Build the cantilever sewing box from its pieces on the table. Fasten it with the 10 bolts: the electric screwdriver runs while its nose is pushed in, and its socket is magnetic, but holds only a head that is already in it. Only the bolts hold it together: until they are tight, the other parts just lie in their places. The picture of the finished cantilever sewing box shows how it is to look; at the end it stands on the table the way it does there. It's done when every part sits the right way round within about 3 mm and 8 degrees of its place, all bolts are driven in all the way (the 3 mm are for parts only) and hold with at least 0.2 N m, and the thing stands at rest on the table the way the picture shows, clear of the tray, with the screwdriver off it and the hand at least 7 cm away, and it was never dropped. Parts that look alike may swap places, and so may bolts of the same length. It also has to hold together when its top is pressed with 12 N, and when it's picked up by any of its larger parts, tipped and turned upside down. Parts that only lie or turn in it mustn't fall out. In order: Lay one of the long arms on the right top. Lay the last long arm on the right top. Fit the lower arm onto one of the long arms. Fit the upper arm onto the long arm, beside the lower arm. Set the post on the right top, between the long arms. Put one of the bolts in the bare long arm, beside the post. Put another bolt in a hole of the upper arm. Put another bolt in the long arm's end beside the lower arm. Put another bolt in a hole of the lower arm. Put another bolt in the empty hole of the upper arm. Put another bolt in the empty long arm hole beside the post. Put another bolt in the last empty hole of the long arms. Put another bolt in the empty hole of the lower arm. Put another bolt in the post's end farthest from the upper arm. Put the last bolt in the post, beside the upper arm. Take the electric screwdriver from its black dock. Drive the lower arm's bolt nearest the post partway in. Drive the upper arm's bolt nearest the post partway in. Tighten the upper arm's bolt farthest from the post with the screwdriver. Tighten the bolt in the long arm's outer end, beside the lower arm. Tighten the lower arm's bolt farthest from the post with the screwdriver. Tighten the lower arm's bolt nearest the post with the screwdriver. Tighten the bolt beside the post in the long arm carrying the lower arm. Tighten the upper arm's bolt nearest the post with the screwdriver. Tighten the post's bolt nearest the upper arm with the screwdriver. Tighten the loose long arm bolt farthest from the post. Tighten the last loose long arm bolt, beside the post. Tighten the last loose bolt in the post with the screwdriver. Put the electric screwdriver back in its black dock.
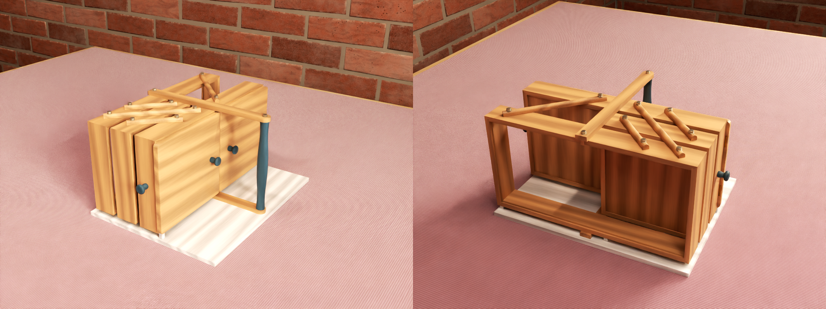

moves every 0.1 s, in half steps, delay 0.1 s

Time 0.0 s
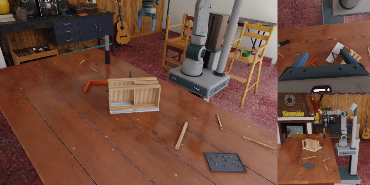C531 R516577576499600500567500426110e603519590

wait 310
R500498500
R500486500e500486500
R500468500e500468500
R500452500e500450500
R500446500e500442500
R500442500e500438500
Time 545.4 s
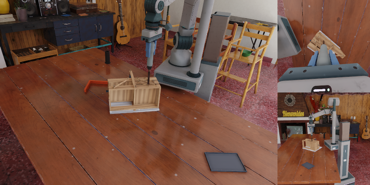C531 R518588485500600501441501419035e576507547

hold
hold
hold
hold
hold
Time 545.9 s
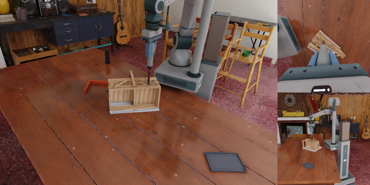C531 R518588485500600501441501419035e576507547

hold
hold
R499500496
R498500494
R500500496
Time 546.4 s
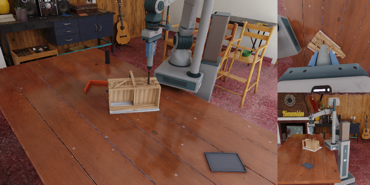C531 R518588485500600502441502419035e576507546

R503502497
R504502500
R503502503
R501500502
R497500503
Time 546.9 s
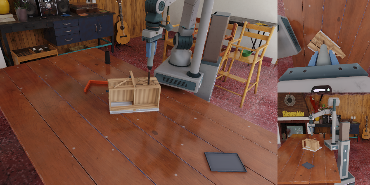C531 R519588485500600502441501419035e576507547

R494500500
R494500500
R495500498
R496500495
R498500494
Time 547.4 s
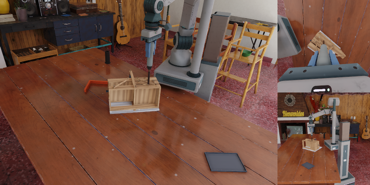C531 R518588485501600501441502419035e576507546

R500502494
R503502497
R506502498
R505500502
R504500505
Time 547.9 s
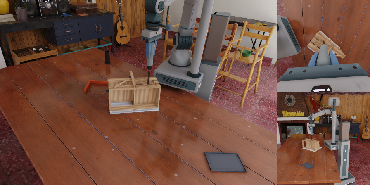C531 R518588485500600502441501419035e576507547

hold
R497500503
R494500502
R494500500498500501500
R494500496
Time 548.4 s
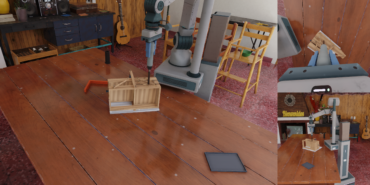C531 R518588485501600501441501419035e576507547

R495500493
R497502493
R500502494
R503502497
R503502501
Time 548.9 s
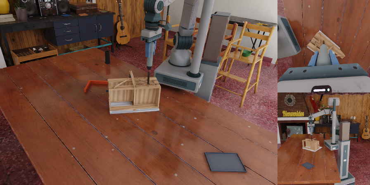C531 R518588484500600501441501419035e576507546

R503504503
hold
hold
hold
hold
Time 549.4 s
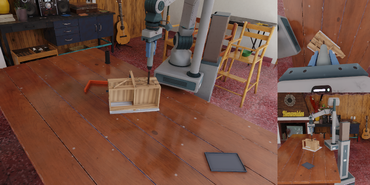C531 R518588485500600501441501419035e576507547

hold
R499504498
R499508498
R499510498
R499510498
